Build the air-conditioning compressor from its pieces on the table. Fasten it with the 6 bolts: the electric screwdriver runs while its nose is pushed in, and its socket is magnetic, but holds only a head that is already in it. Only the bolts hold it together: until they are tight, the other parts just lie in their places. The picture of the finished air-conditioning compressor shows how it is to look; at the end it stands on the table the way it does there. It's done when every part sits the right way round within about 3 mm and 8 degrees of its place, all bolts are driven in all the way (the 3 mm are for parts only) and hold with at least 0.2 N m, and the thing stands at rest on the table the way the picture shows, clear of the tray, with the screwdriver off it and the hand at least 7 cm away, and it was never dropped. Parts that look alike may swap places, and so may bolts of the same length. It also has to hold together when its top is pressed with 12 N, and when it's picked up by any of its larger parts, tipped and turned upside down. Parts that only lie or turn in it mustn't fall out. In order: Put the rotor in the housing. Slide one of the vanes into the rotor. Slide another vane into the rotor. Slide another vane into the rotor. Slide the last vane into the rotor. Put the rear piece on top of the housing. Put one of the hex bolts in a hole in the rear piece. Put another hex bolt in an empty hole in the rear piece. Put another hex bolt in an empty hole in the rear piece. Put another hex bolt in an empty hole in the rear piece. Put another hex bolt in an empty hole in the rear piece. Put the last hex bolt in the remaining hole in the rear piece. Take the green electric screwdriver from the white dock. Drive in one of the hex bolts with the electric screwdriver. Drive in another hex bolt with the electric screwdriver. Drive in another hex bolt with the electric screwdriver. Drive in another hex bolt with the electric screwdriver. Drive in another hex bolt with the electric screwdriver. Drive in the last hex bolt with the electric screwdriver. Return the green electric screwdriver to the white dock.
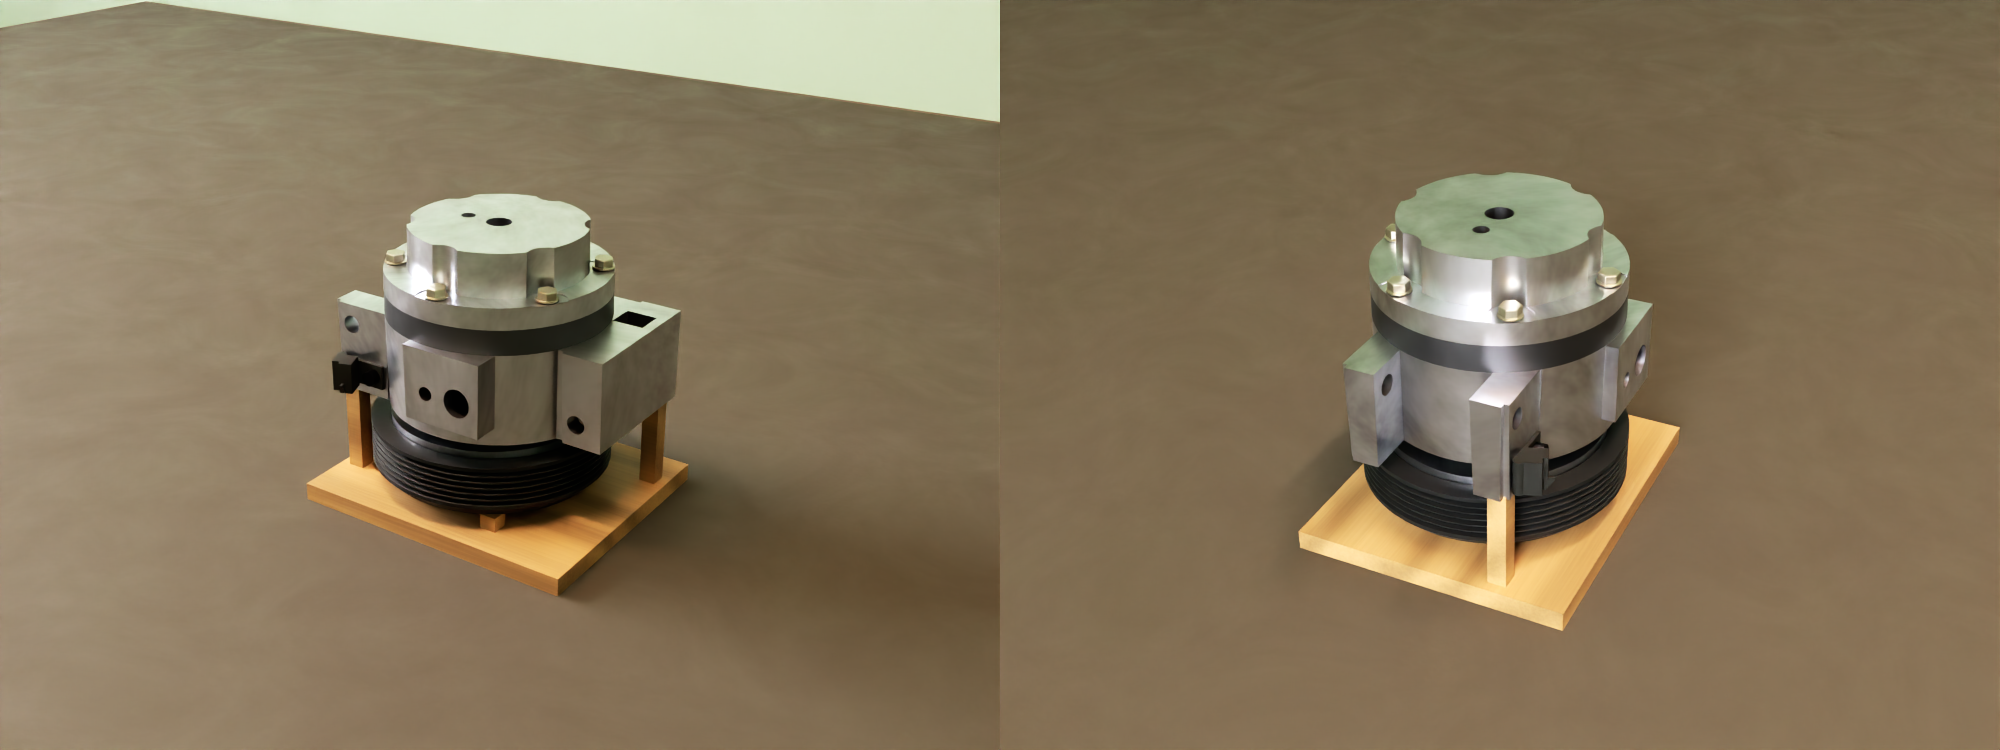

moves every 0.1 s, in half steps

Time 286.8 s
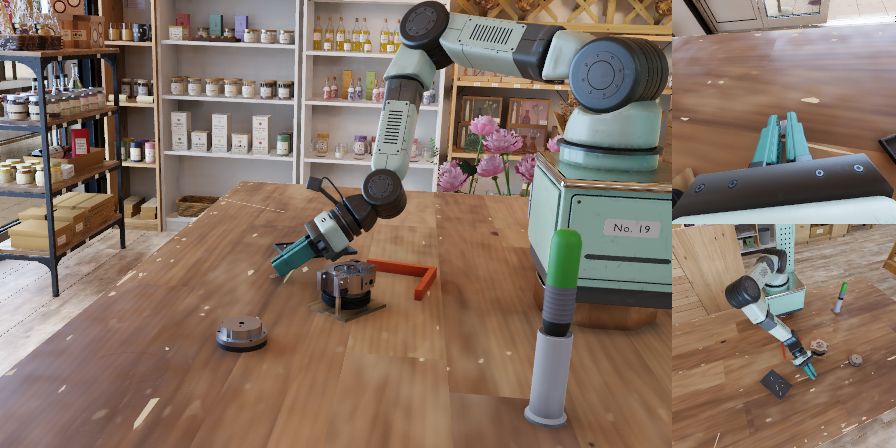C515 R474601558422560485481500598011e543499604

R496496501507490464500
R496496501508490465500
R496496501508490465500
R496498501510490464500
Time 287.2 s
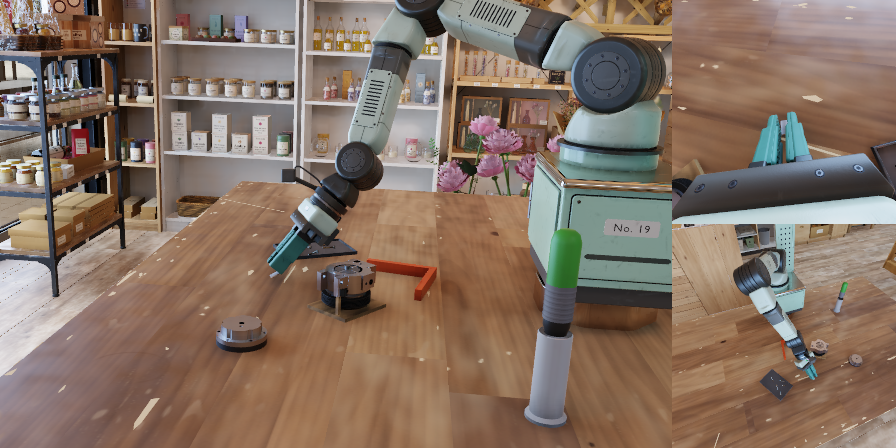C515 R473601558441579484474500596011e538484594

R494498499510490464500
R495498497511492466500
R495500497511492466500
R495500497511490466500
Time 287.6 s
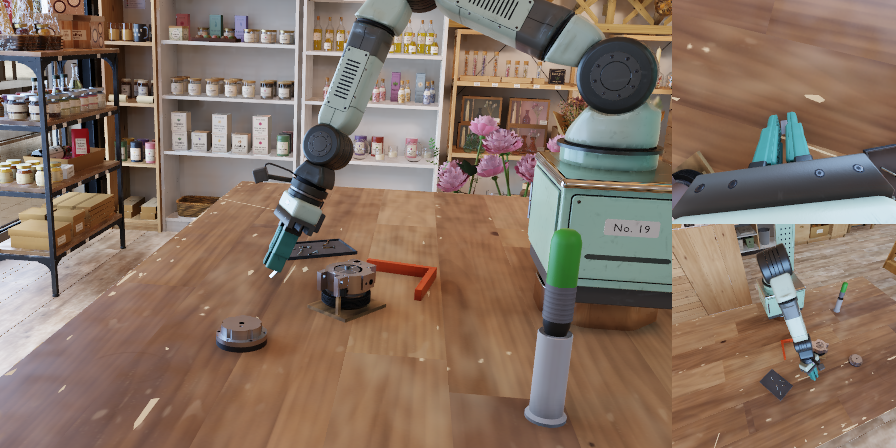C515 R472601557463592487467500595011e532475575

R496498498511490466500
R494500499514490466500
R494502499514490466500
R496502498515490468500
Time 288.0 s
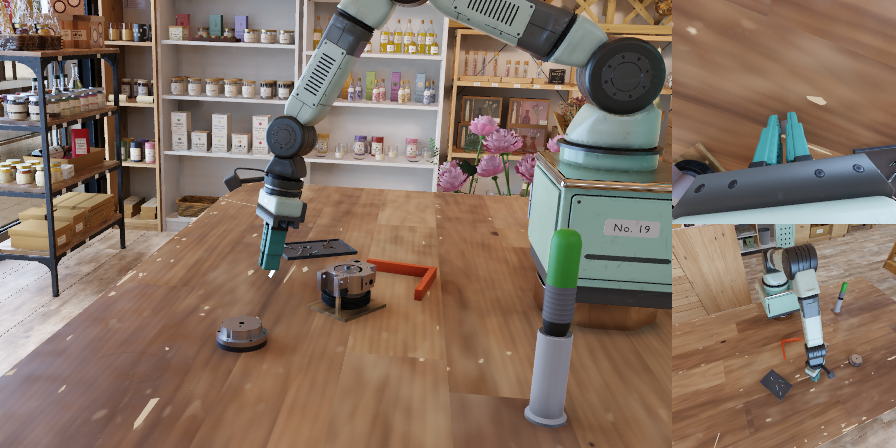C515 R471600557485599493461501592011e526475556

R499502498515490468500e480534445
R498504497515490468500
R499506498516490469500
R498508497516490469500
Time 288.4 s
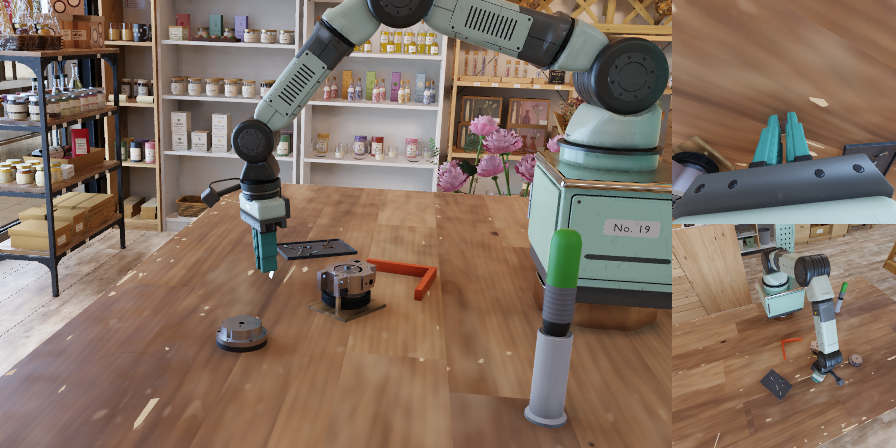C515 R470601556508600504454500589011e521483545

R498508497516490469500
R496508498516492472500
R496506498513494477500
R497504500509494483500
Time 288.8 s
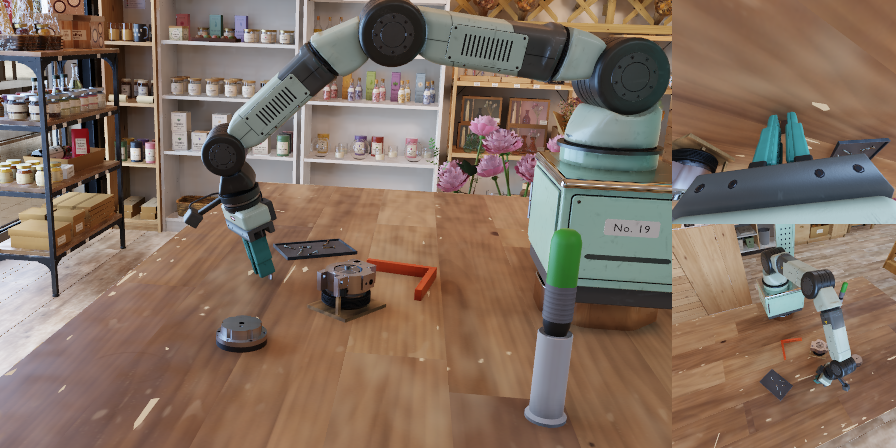C515 R469602556527595516449500586011e518497539

R498502501509496488500
hold
hold
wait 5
R500502500
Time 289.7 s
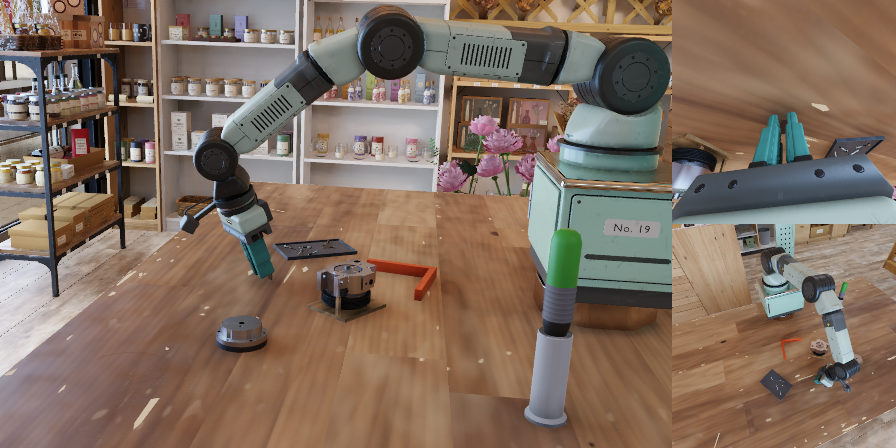C515 R469603556531593520448500585011e518501538

R498502501499500498500
R500504500
R500504500
R500500500
hold
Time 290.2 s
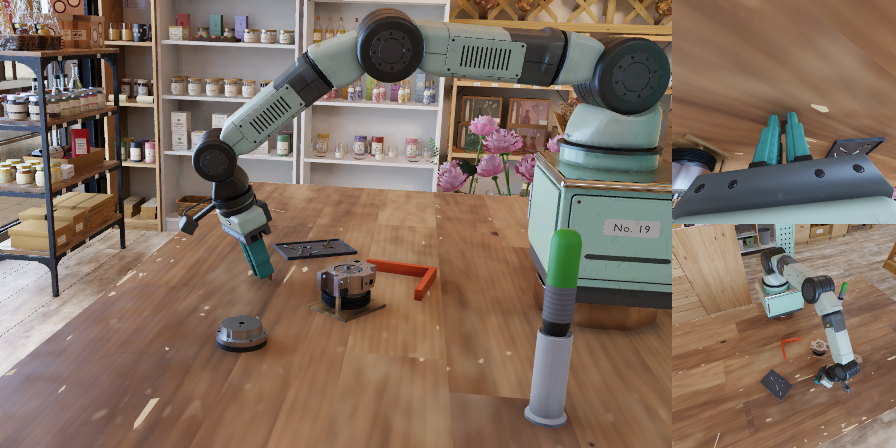C515 R469603556532593519448501585011e517503538

hold
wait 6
R500500497500500500515
hold
hold
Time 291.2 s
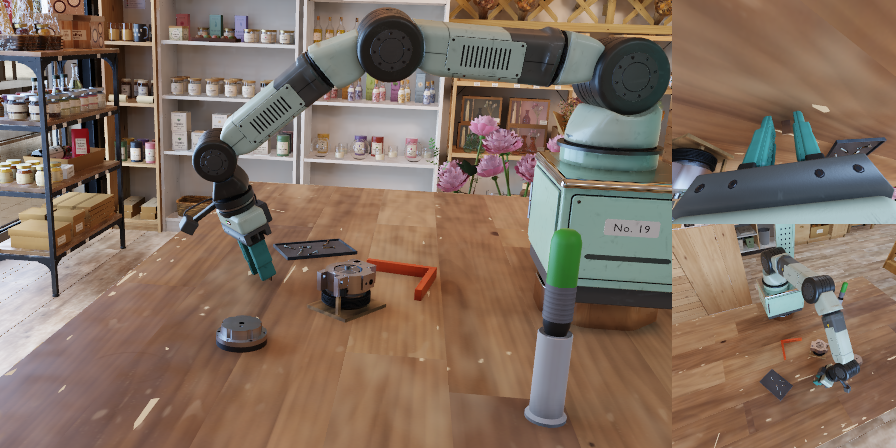C515 R469603556532593519448501585026e517502538

hold
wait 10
R500492500
R501478502500498500500
R501470502500490500500
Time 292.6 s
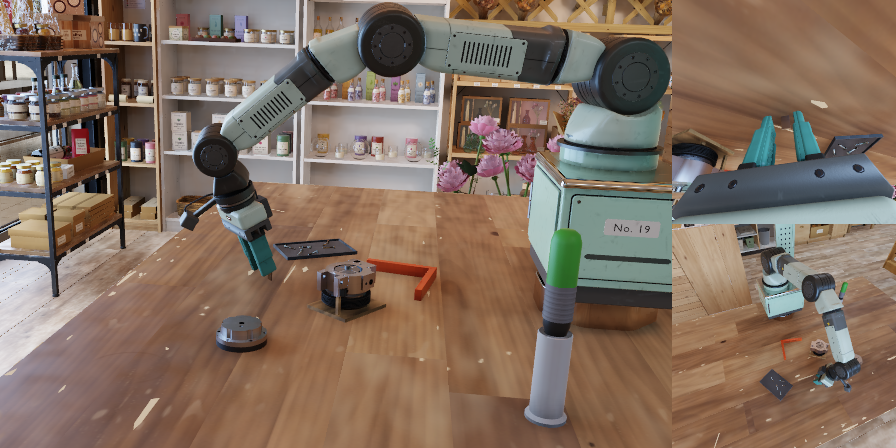C515 R469600556532593519447501585026e518500538

R502478503500474500500
R504488502498458501500
R507496502498446501500
R505498503500442500500
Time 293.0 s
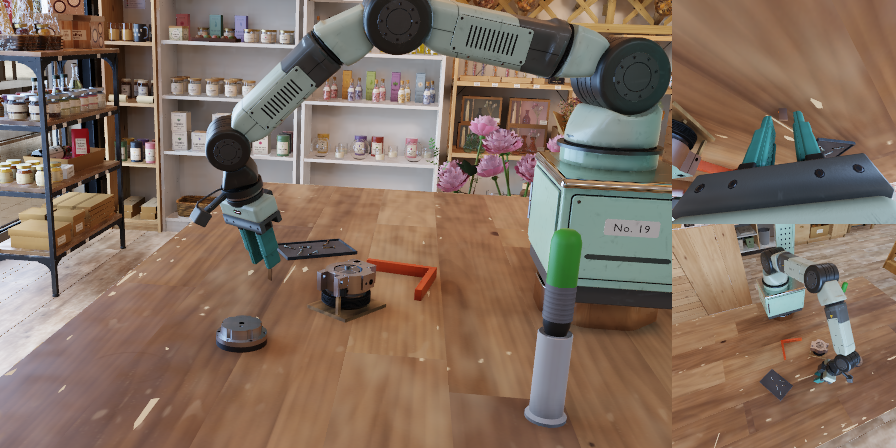C515 R470598557523593528422501563026e519492535

R505500503500442500500
R505500503498442501500
R507500502498440501500
R506498501498442501500
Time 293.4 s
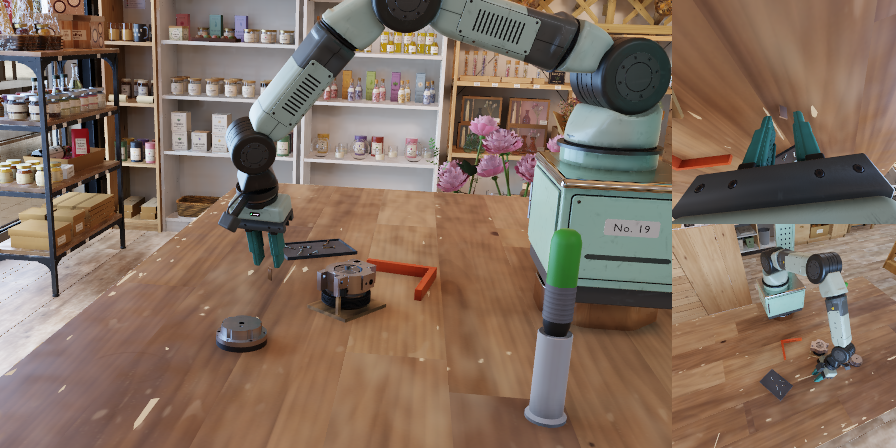C515 R471598557511593534404501530026e521484532

R506498498498442501500
R507500499500440500500e512466503
R506500498500442500500
R506498498499442498500
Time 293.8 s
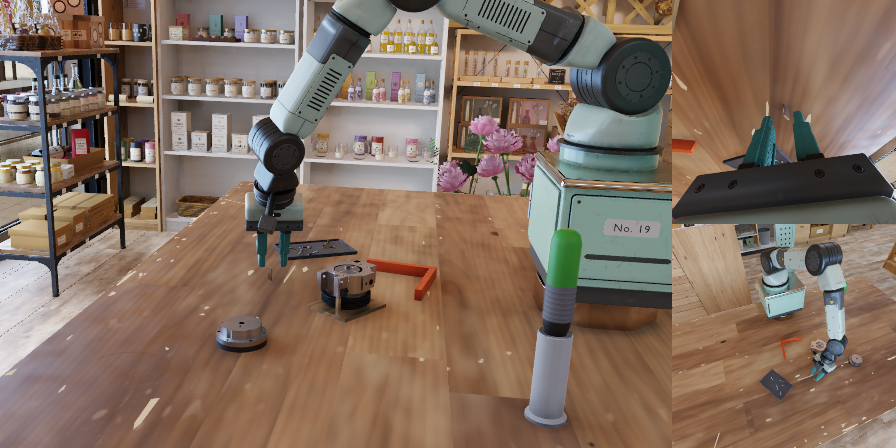C515 R472598557494594534402500481026e524477532

R507498499497440500500
R508500501498442501500
R507500499500442500500
R508500497499442498500
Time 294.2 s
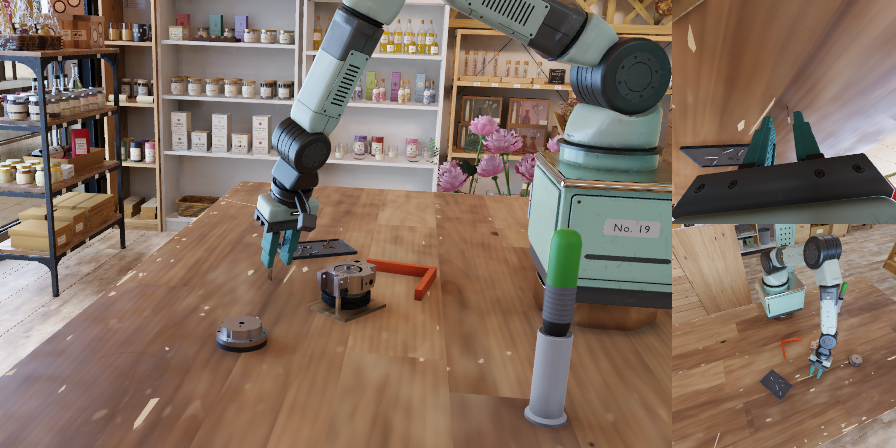C515 R474598556480594528419501441026e526472533

R508500497499442498500
R508500497499442498500
R508500497499440498500
R509498495499442498500
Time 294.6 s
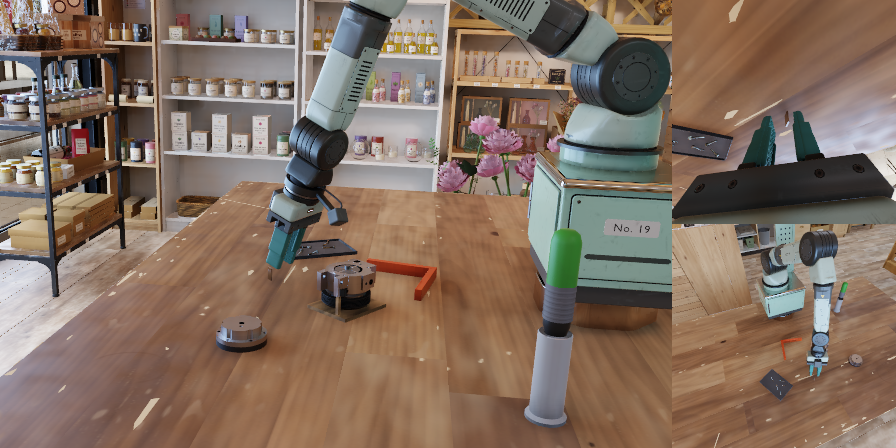C515 R476598555472595516452501412026e527469537

R509498495500442500500
R509498495500442500500
R510500497499442498500
R512500496499442498500e505494555
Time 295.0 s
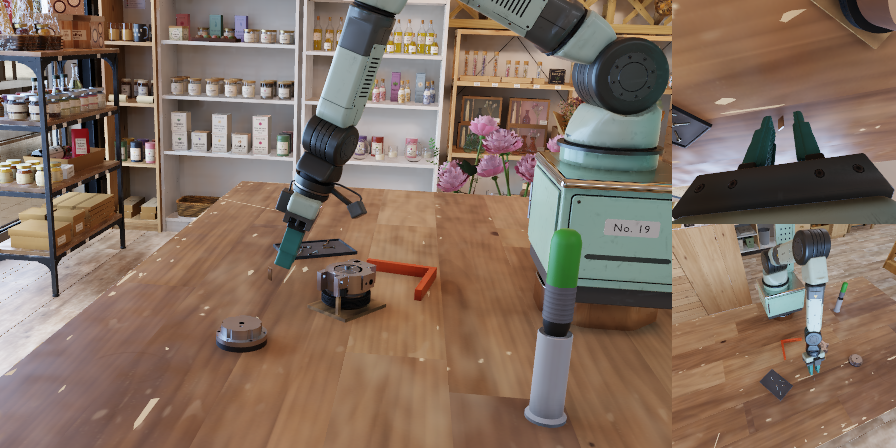C515 R478597554468595503493500400026e528467544

R512500496499442498500e507496561
R511500494499440498500e507498551
R509498495500440497500
R508500494500440497500
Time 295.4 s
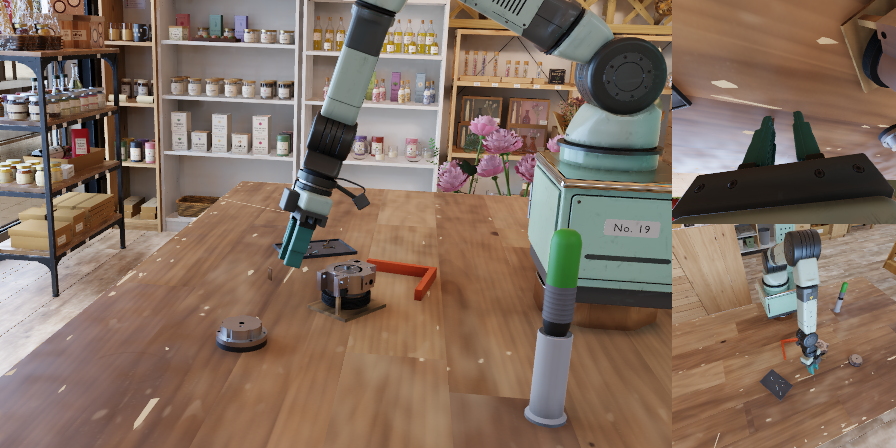C515 R480597553472595489537500407026e529466552

R506502495502442496500
R503502500503442498500
R500502497503442498500
R497502500503440498500
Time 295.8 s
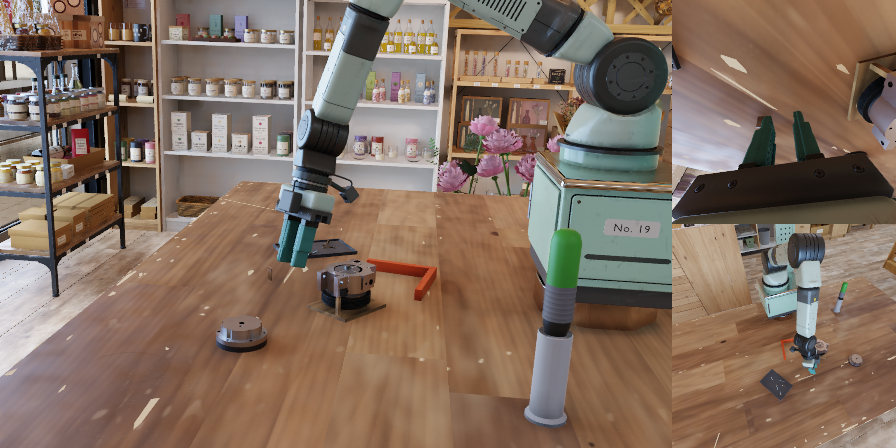C515 R481597553480596480572500431026e528469549

R494502499503440495500
R492500503505442496500e489518493
R490500503506442498500
R488500504506442498500
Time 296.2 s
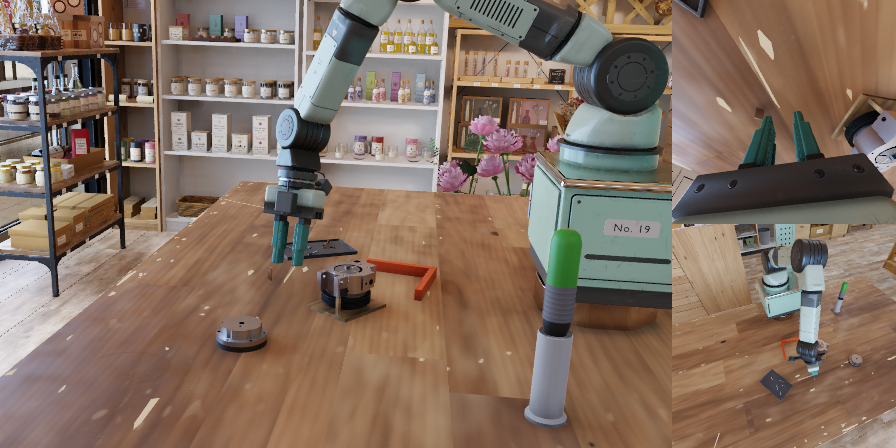C515 R479598553492597477595500468026e526473547

R485502504506442498500
R485502504507442499500
R484502505507442499500
R485500507506444501500e491522482
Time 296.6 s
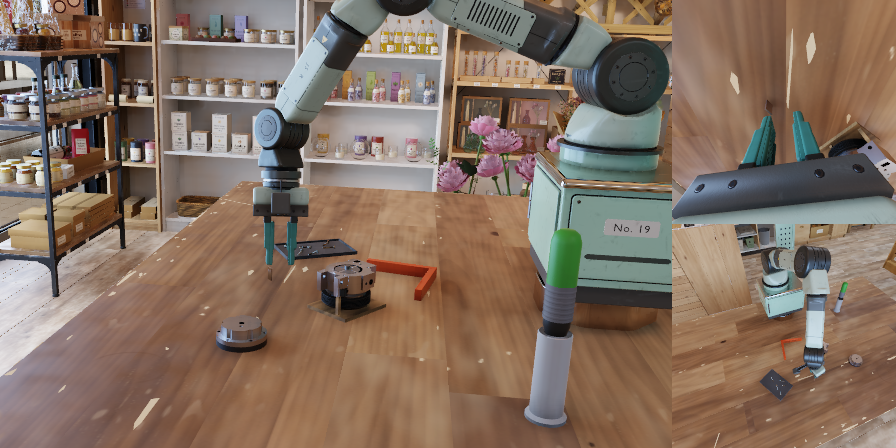C515 R476598555502598481599500511026e523478545

R487500506507442502500e489524470
R487502503507446502500e492522468
R487502506506452501500e493522472
R489504506504464502500
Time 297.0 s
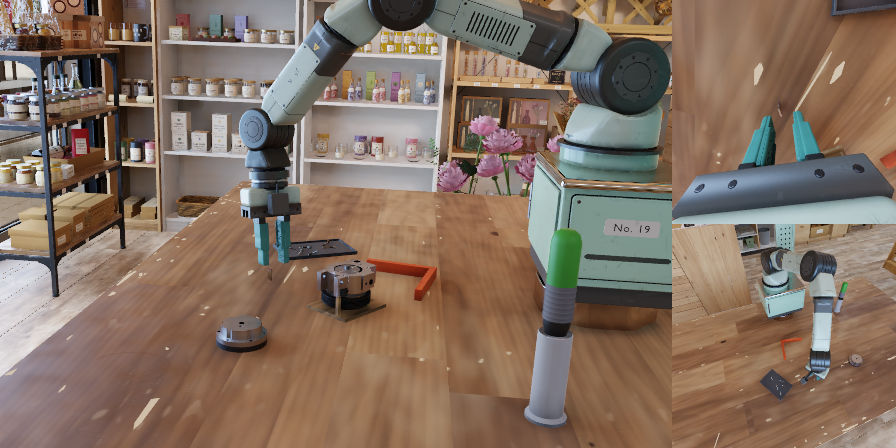C515 R473598556507599487588500547026e522482539

R494516502501480502500
R498520504501492502500
hold
R500502500
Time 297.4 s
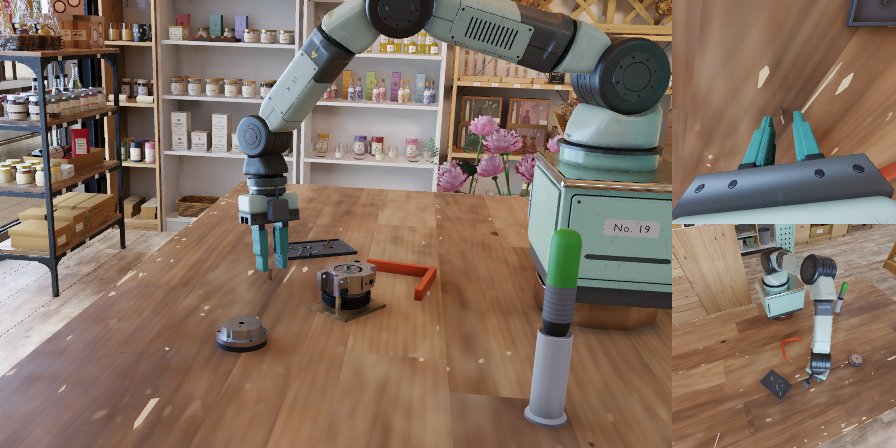C515 R473601556507599488585500553026e521485539

hold
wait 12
R500500500500500500486
R500502500
R497504500499498498500
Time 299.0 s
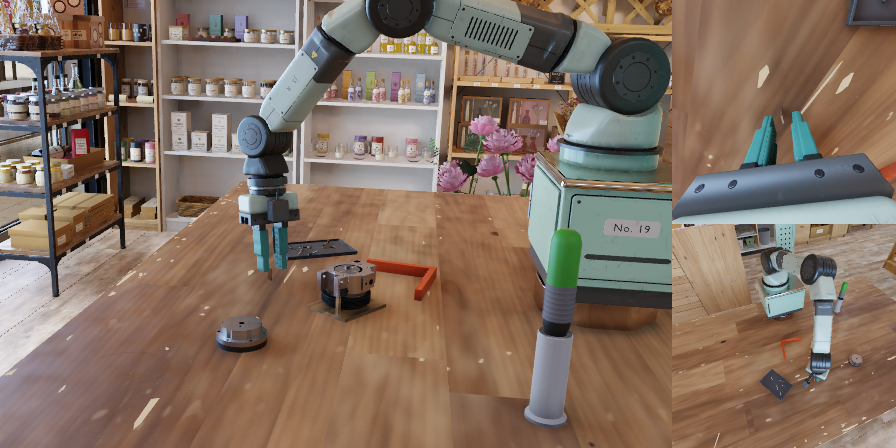C515 R473601556507599488585500552016e521485539

hold
R500500500
hold
R500500500501500502488
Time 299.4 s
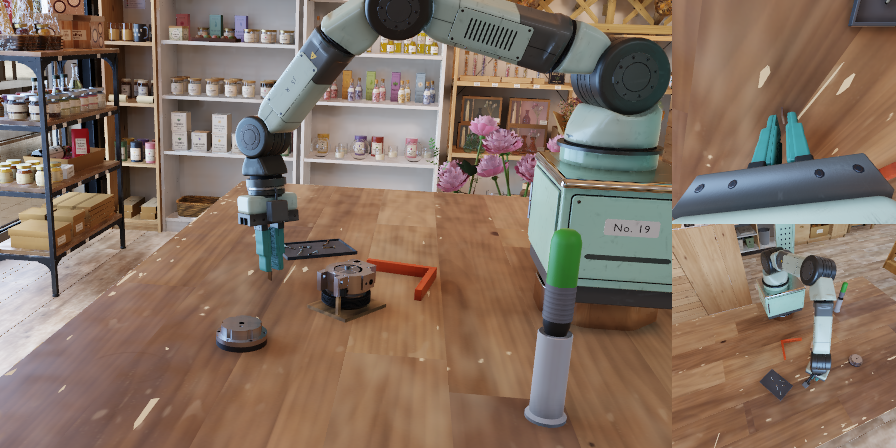C515 R472601556508599488585500553005e521486539

hold
R500500500500500500500
hold
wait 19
R499488498498502501500
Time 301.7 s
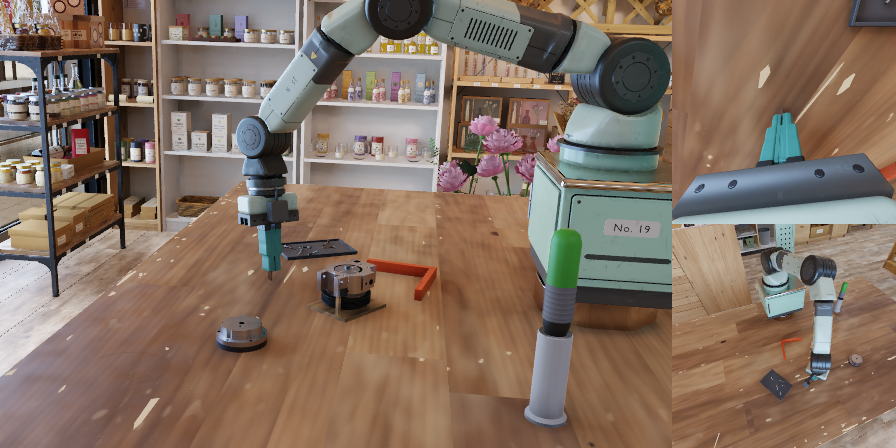C515 R472601556508599488585500553001e521486539

R496470495498506501500
R492458486495516507500
R485456474490530510500
R481454466487544516500
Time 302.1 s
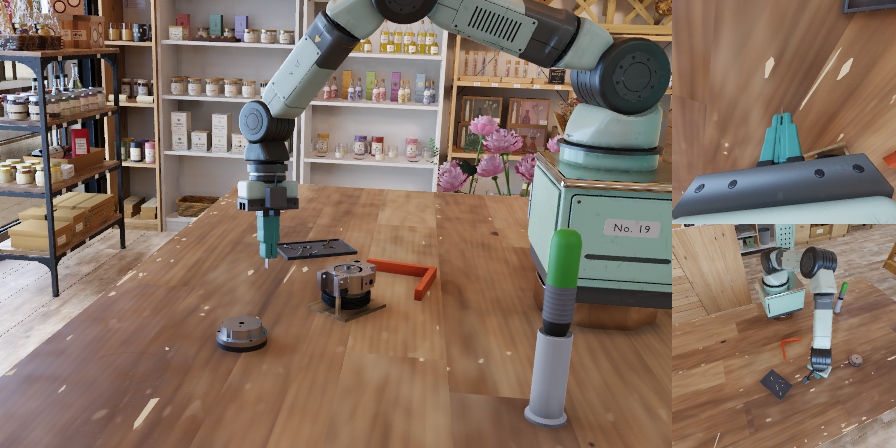C515 R471594553502599484590506542001e523479538

R479452460486550518500
R479454460488552520500
R480458462489554519500
R486464466488554514500
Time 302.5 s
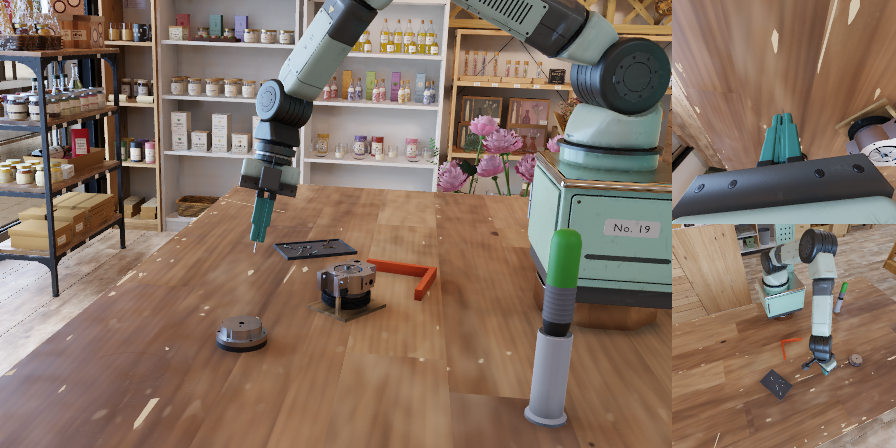C515 R466584545480596478598521504001e528467537

R489468470489552511500
R493472475490550510500
R495476481490550510500
R498478484489552509500
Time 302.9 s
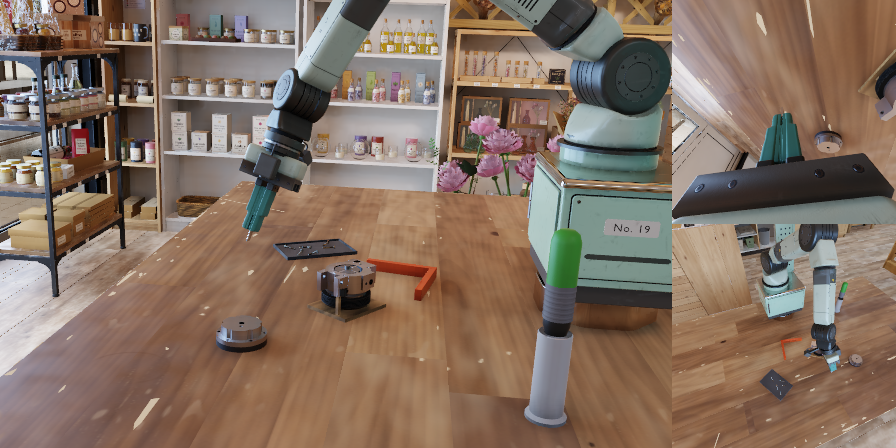C515 R464578539465592482590528466001e533460535

R502480486489552506500e518472504
R503482488491552505500
R507482492491554505500
R514486492490554503500
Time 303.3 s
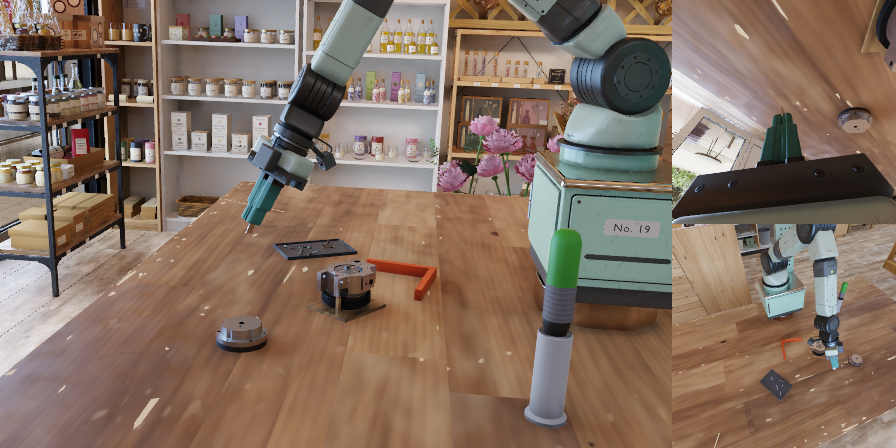C515 R465574537456589490571528436001e537454535

R516490495490554500500
R521492491490556500500
R527492492492558499500
R533494490492560496500
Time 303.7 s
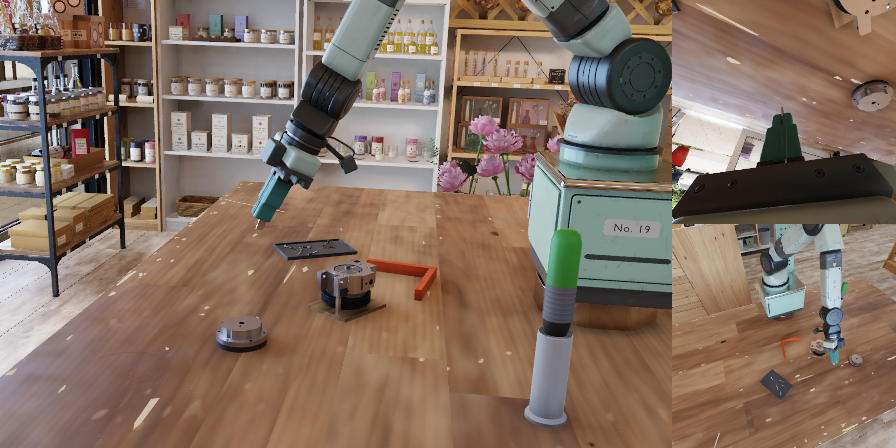C515 R470572535454589504534521408001e541451526

R536496494491560495500
R544502491492560493500
R548506490494558492500
R554510491494558489500
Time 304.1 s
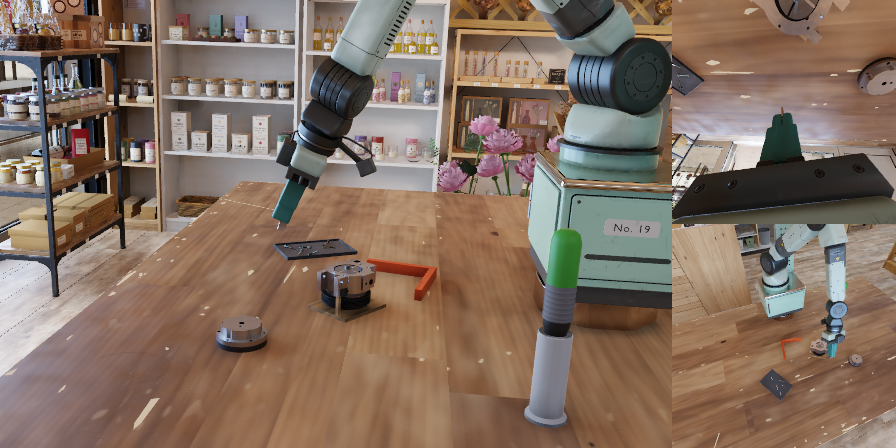C515 R478572534463591517492515402001e544449522

R557514491496558488500
R559520491497558487500
R566526486496558485500e492510493
R563526486496552485500
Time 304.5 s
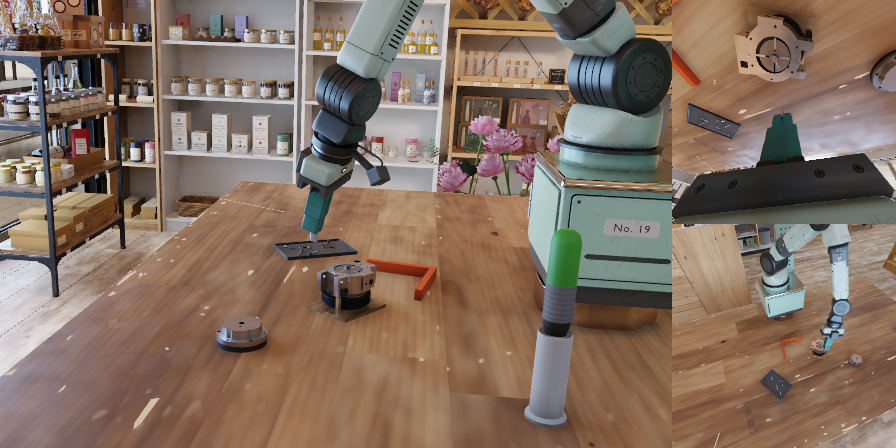C515 R490575532479594526457515411001e544450519

R556524487497546487500
R538526490498530491500
R521530494498514494500
R507524499499504498500
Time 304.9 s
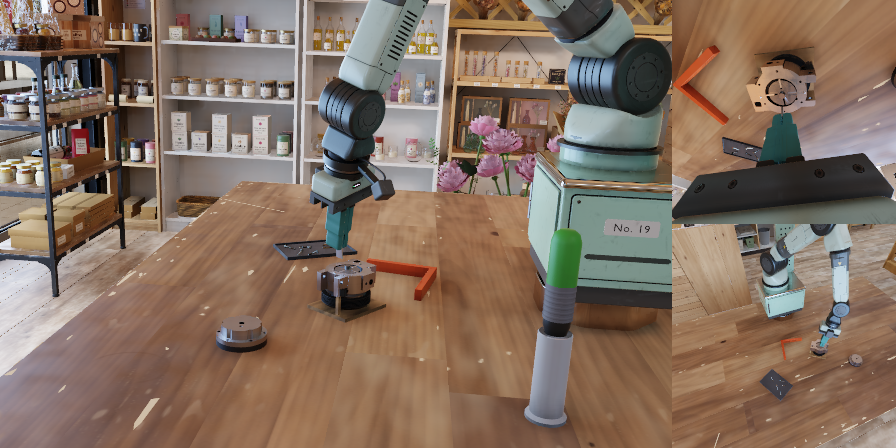C515 R500582529495596528434518427001e541453518

hold
hold
hold
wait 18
R500502500
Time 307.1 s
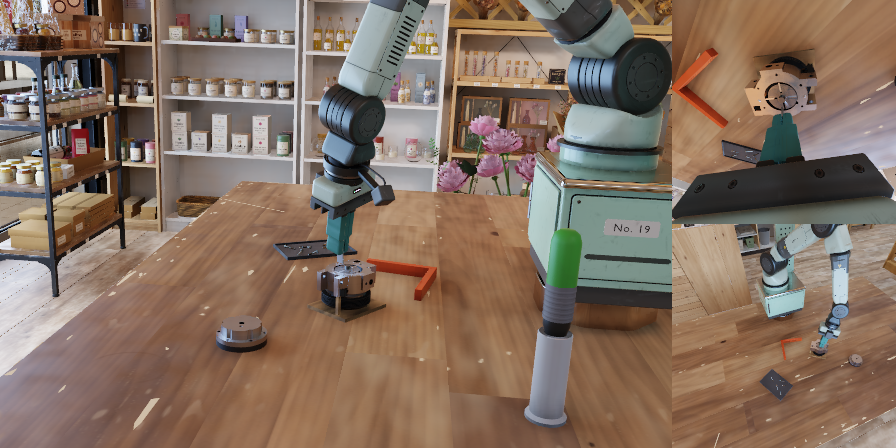C515 R500583529494596528434517427001e541454518

R499506498
R499508498500498500500
R502506499
R500504500
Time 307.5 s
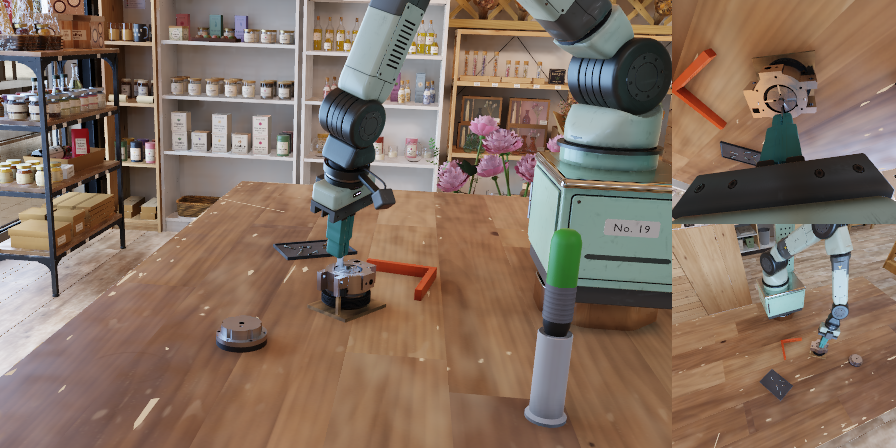C515 R500584529494596528435518426001e540455517

R500506500
hold
R500500500
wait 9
R500502497
hold
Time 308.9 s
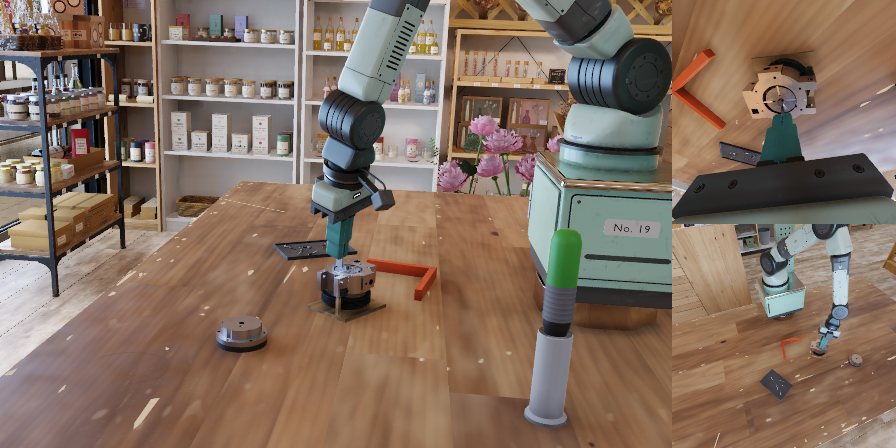C515 R500585529494596528435518426001e540455517

R500502497
R500502500495500504500
R500500500489498509500
R502500503486498511500
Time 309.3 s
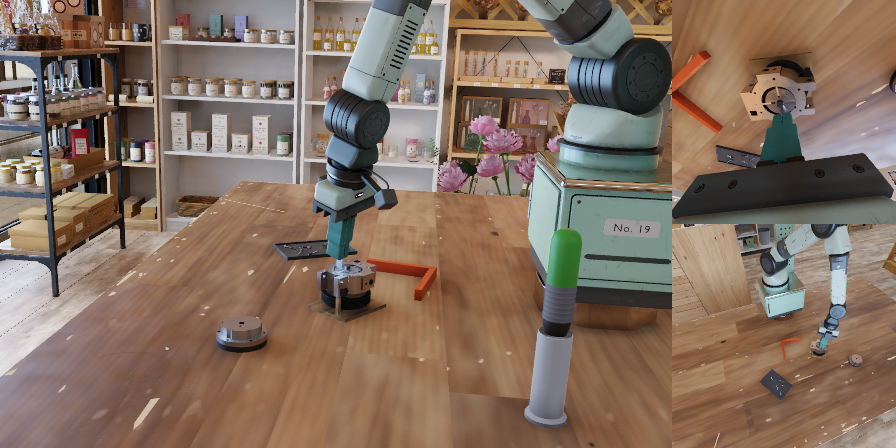C515 R500585529490597523435511425001e541454518

R504500502484498512500
R502502503486500508500
R501502502487500503500
R500504503489500496500
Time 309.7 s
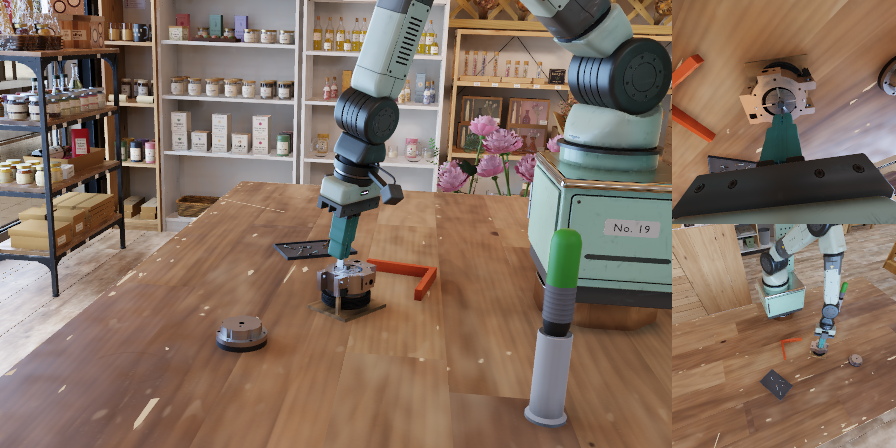C515 R501585529486598513435501424001e541452522

R500504503491500492500
R500504503492500493500
hold
R500502500
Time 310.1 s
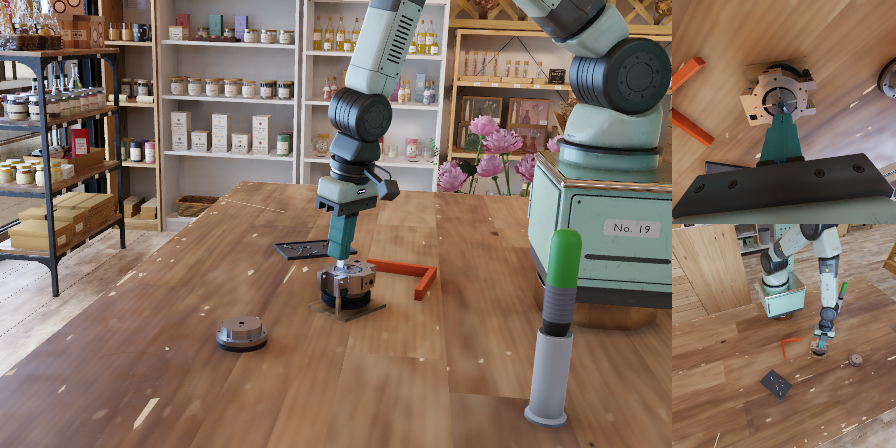C515 R501586530489599509435500424001e539453530

hold
hold
hold
Re504500476
hold
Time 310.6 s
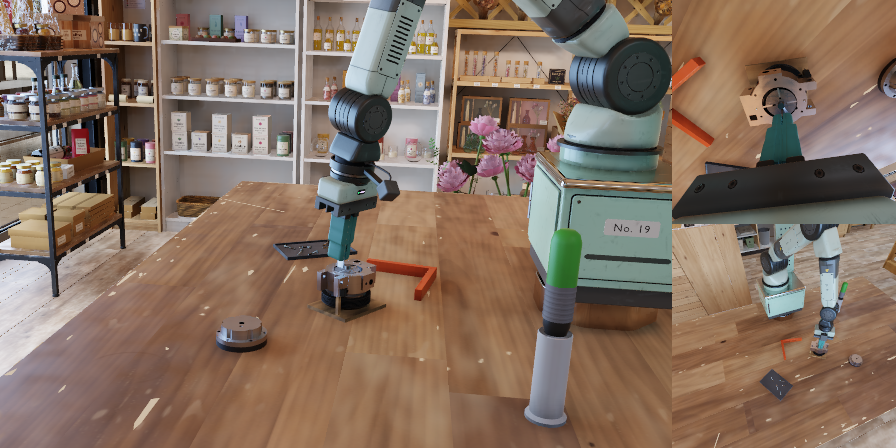C515 R501586530489599509435500424001e539453529

hold
hold
R500502500
R498506501
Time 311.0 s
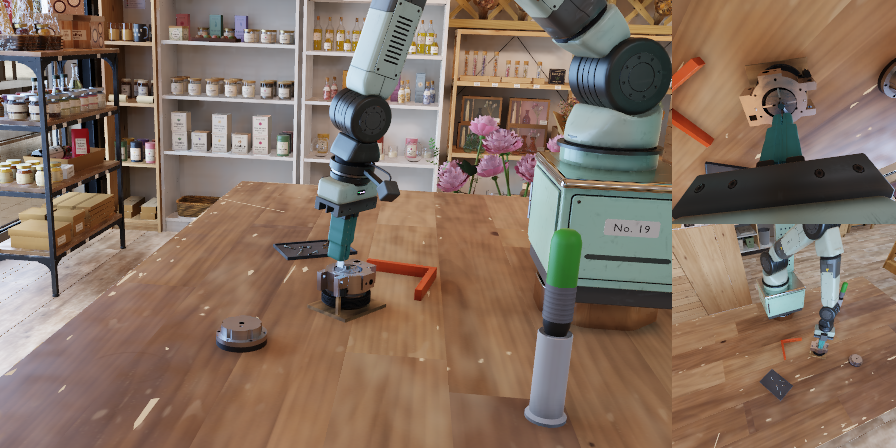C515 R501586530489599509435500424001e539453527

R498508501
R498508501
R500508500
R500508500
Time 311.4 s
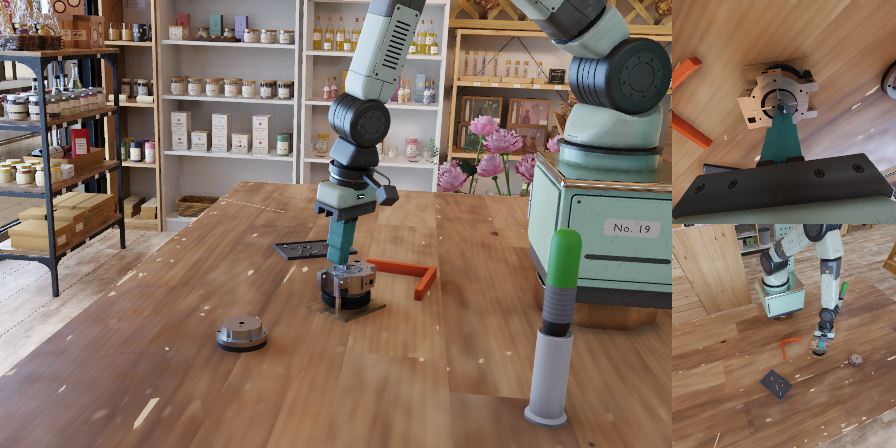C515 R500588530489599509435500424001e538454527

R500508500
hold
hold
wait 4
R500500500500500500514
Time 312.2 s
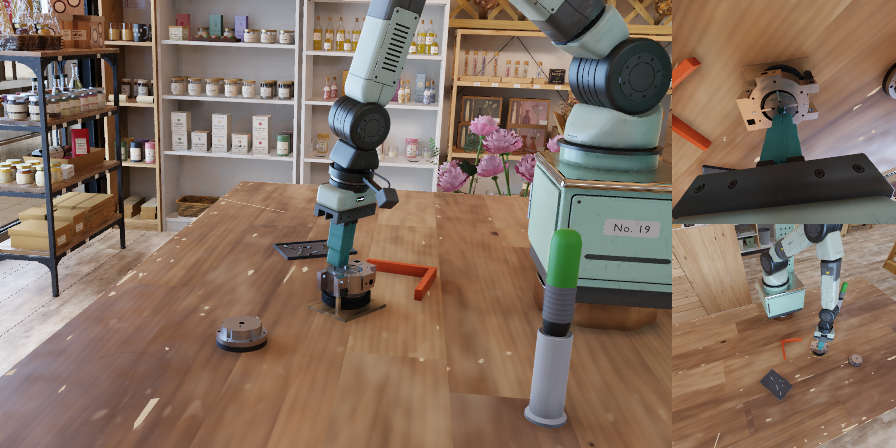C515 R500589530489599509435500424001e538455527

R500500500500500500509
hold
hold
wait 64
R500496500500500500503
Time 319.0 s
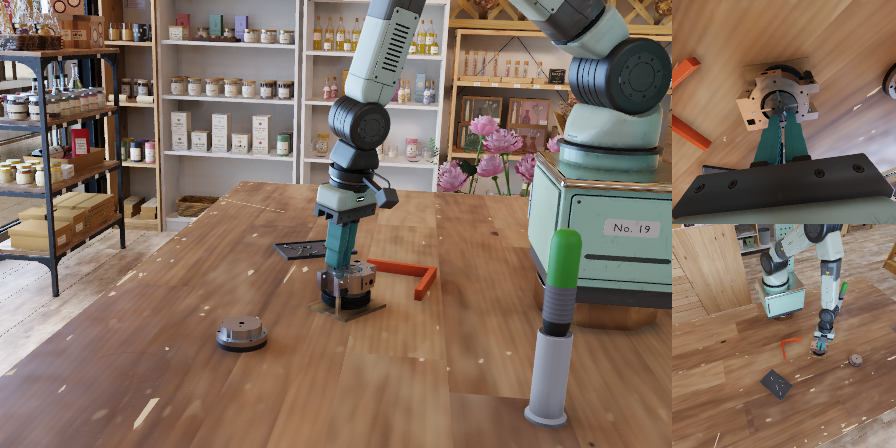C515 R500589530489599509435500424009e538455527

R500482500
R498470494500500500540
R492464471499500498539
R484466444499500496540
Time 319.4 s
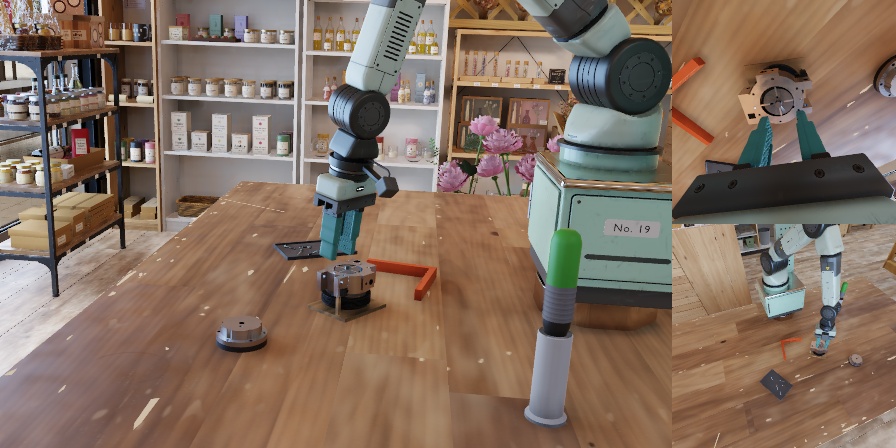C515 R500585529489599509435500424034e540452527

R472470423498500494540
R459482415495500494536
R441498425493500495500
R427512433493500495500
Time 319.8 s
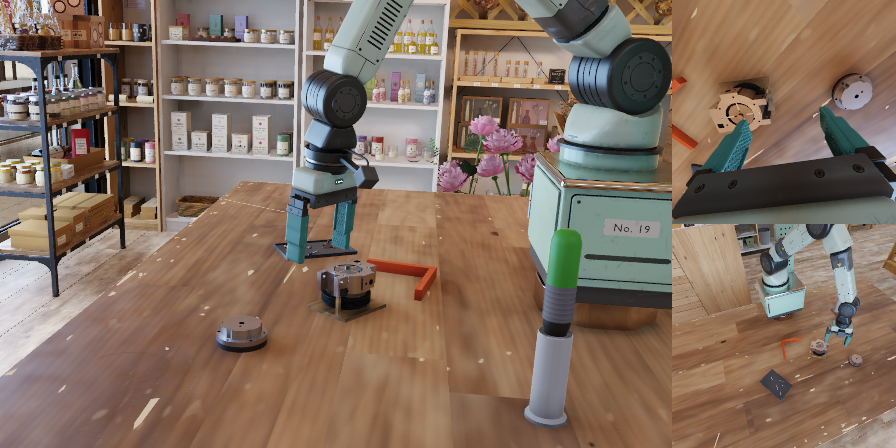C515 R491580511494600506435501424091e539454523

R422520437495500494500
R421526435495500494500
R421530432493500495500
R429532442495500497500
